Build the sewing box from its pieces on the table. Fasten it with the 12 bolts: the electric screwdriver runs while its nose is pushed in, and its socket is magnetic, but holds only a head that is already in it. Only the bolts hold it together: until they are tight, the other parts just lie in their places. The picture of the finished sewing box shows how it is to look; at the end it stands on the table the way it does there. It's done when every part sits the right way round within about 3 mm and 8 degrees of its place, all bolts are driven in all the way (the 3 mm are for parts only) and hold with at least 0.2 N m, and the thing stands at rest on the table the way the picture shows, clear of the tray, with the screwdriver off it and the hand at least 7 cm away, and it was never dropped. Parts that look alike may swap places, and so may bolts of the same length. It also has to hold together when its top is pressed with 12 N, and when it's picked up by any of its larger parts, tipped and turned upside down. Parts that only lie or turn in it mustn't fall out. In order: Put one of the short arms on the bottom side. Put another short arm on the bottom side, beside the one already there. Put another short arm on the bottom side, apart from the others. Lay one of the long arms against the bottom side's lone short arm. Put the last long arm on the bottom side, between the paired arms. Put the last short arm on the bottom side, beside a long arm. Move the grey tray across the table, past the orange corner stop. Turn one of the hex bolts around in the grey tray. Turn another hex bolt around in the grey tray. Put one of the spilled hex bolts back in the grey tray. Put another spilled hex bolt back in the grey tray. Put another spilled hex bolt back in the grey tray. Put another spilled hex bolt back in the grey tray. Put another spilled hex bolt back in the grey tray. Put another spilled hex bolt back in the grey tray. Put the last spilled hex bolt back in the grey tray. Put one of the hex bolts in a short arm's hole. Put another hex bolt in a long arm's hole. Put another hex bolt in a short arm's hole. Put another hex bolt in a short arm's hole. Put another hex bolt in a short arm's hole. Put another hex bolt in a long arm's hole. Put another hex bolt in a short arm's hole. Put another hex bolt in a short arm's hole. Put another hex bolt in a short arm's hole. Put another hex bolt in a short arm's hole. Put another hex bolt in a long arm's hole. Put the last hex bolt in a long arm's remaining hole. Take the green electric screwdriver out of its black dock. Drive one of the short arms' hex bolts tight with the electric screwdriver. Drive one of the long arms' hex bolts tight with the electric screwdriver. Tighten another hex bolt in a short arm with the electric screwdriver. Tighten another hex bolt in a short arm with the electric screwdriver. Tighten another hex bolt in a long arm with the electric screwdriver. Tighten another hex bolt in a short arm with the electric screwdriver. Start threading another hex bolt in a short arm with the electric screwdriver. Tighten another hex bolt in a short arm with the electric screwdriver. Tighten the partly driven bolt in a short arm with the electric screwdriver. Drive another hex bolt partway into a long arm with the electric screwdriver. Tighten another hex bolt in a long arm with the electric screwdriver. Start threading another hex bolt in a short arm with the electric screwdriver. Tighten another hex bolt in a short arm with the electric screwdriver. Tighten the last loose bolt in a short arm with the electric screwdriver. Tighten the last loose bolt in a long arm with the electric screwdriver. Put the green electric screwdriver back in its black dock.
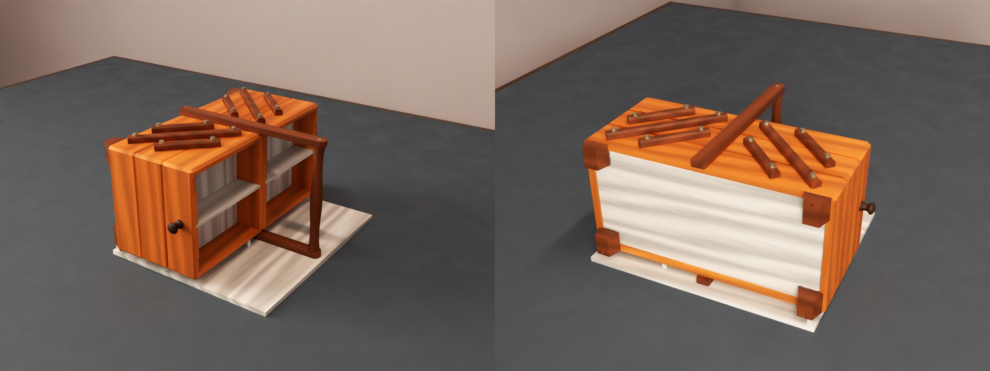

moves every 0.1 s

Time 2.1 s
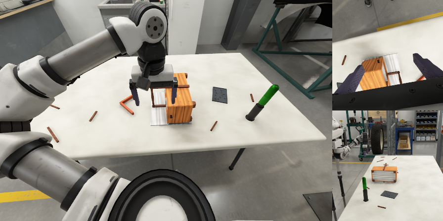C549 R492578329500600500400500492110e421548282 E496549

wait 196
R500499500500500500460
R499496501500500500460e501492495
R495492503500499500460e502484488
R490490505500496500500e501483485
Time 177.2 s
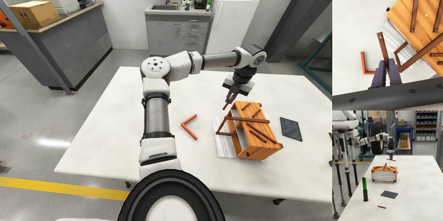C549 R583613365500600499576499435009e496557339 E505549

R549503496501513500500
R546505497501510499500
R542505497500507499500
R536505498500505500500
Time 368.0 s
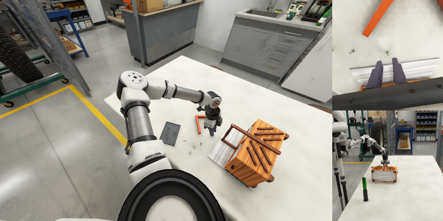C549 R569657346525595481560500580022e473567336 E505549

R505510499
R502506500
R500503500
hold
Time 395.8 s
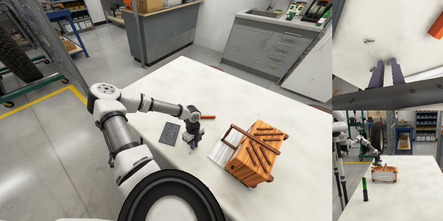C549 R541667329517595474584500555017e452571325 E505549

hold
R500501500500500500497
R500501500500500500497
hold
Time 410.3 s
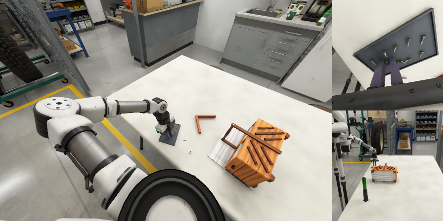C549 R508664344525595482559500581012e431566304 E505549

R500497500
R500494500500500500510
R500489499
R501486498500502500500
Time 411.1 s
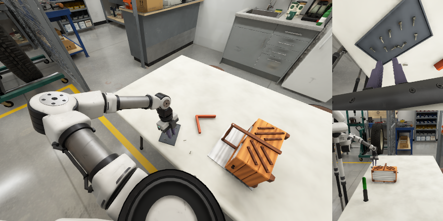C549 R510656341521595478571500570022e432561304 E505549

R510494489499518500500
R511495489499519500500
R511496489500519500500
R512497488500519500500
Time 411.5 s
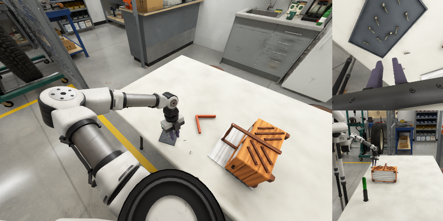C549 R515654336515595473587500549022e435561308 E505549

R512498488500519500500
R511498488500519500500
R511498488500518500500
R511499488500518500500
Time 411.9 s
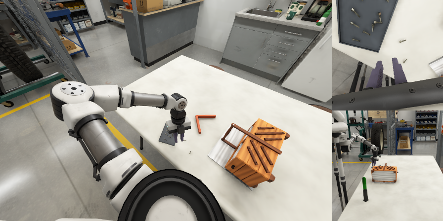C549 R519653331507595470597500524022e440560313 E505549

R512500489500519500500
R512501489500519500500
R512501489500519500500
R512501489499518500500
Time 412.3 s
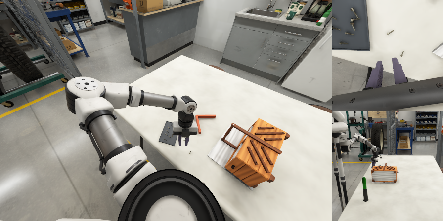C549 R524653327499595469600500496022e446561319 E505549

R511501489499518500500e513506512
R510502489500519500500
R510503489500519500500
R510504489500518500500
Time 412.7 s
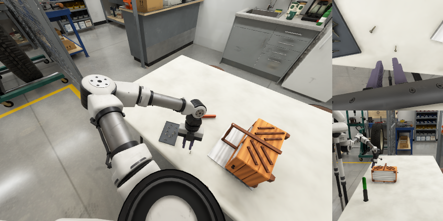C549 R529654322491595470595500470022e452562324 E505549

R509505491500516500500
R508506492500514500500
R508507493500511500500
R507508494500507500500
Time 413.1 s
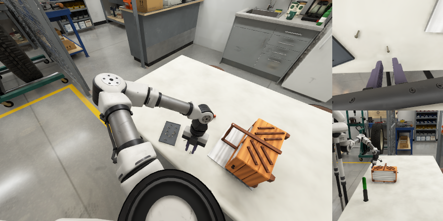C549 R532657319485595473588500453022e458564328 E505549

R505508496500504499500
R502506499
R500503500
hold
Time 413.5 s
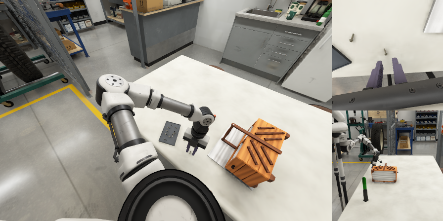C549 R533659318485595473587499451022e459566329 E505549

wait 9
R500500500500500500496
R500502500
R500505500
R499508500500499500500
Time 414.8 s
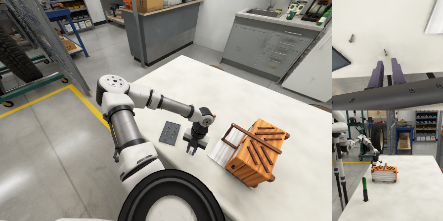C549 R533660318485595473587499451018e459566329 E505549

R499509500500499500496
R499509500500499500500
R500508500
R501507501
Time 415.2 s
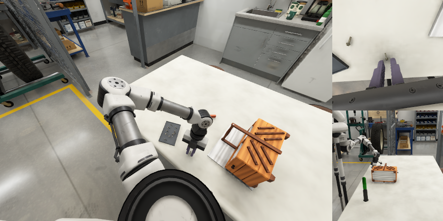C549 R533663318486595473588499452014e460568330 E505549

R501506501
R500504500
R500502500500500500503
hold
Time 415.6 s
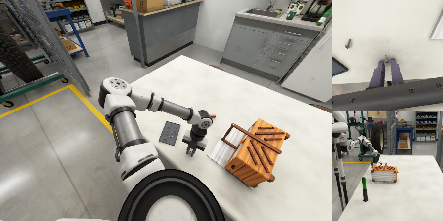C549 R533665319486595473588499452014e460569330 E505549

R500501500500500500496
hold
R499501500500500500496
hold
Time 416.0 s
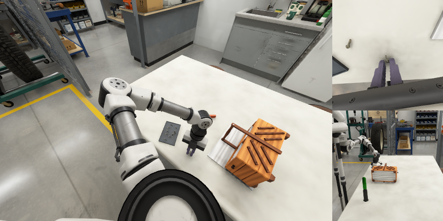C549 R533665319486595473588500452010e460569330 E505549

R501501499500500500497
hold
hold
R500501499500500500497
hold
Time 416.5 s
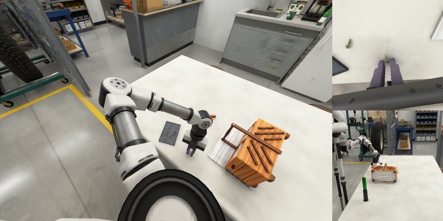C549 R533665319485595473588500452013e460569330 E505549

R500501499499500500497
R500500499499500500497
hold
hold
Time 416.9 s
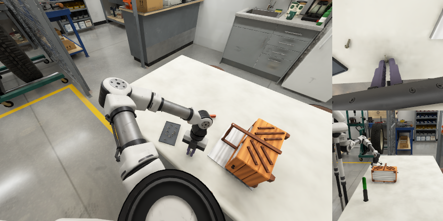C549 R533665318486595472588500453010e460569330 E505549

hold
R500501500500500500497
hold
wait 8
R500498500
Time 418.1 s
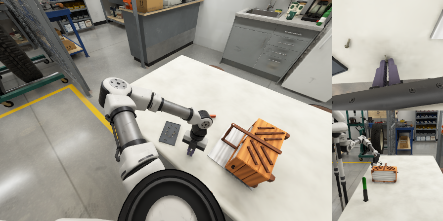C549 R533665318485595472588500453006e460569330 E505549

R500495500
R500491500
R500488501500501500500
R497487503500504500500
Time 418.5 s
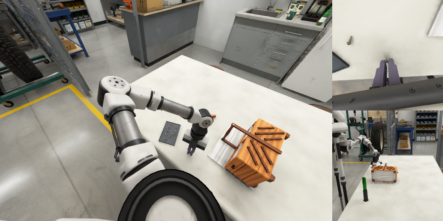C549 R533661318485595472588500452006e460567330 E505549

R494489504500508500500
R492493505500513500500
R491495507500516500500
R490496507500518500500
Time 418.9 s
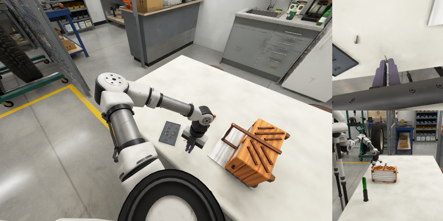C549 R530658321481595475579500438006e459564329 E505549

R490496507500519500500
R490497507500520500500
R490497508500520500500
R490498508500520500500
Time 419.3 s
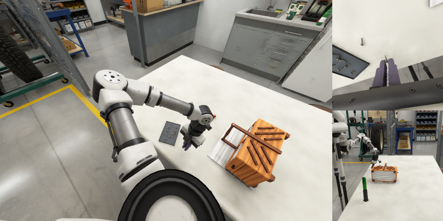C549 R526657323476595481561499421006e459561328 E505549

R490498508500519500500
R490499508500519500500
R490499508500519501500
R490500508500520501500
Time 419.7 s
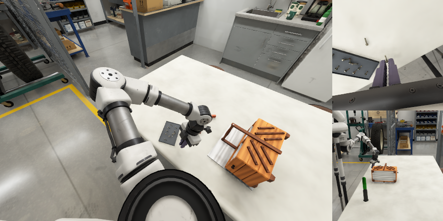C549 R521656327471595489534499406006e459558327 E505549

R490500508500520500500
R489500509500519500500
R490500509501519500500
R490501509500519500500
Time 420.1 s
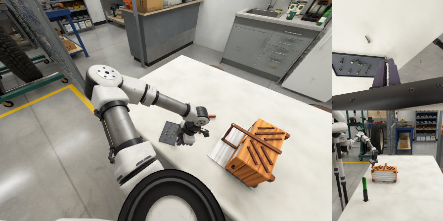C549 R517656331469595498506500400006e457556326 E505549

R491501509500520500500
R490501509500520500500
R490501508500519500500
R491502508500519500500
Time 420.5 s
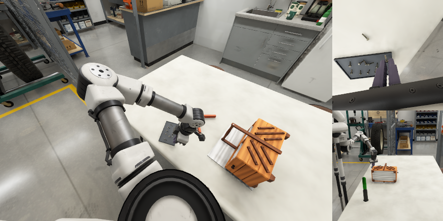C549 R514656334469595505481499402006e454553323 E505549

R492503508500519500500
R492504507500519500500
R492504506500517500500e490499493
R493505506500515500500e486507492
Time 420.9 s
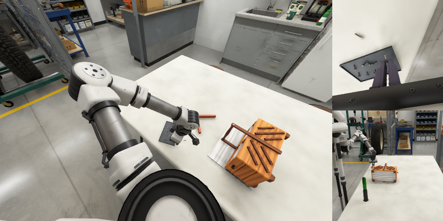C549 R510658337472595514453499412006e451552320 E505549

R494507505500512500500e484516493
R495508504500508500500
R497508503500504500500
R498508502500502500500
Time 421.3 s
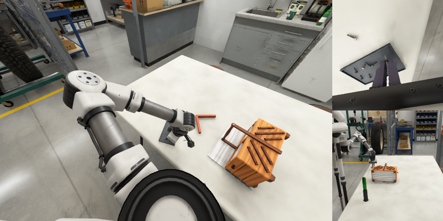C549 R508661339474595517442499418006e447556319 E505549

R499508501
R500506500
R501505500501500500506
R500503500
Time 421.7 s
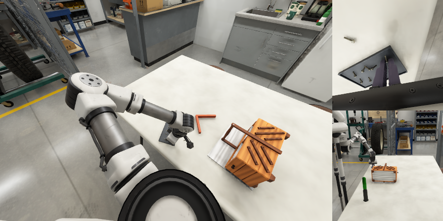C549 R507664339475595518441500419006e447558319 E505549

hold
hold
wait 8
R500499500
R500496501500500500510
